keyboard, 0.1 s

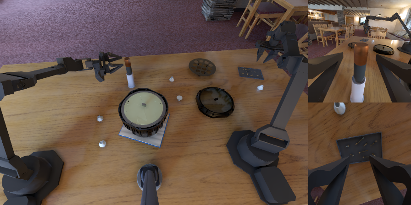R 646 544 708, 0 100 0, -95 0 32, 35. L -175 474 605, 97 10 24, 24 -1 -97, 58. Head -6 54. Camera 659, 0 81 59, 100 0 0

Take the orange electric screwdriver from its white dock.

R> d2 f2 w2 e6 x19 L> d7 f2 w1
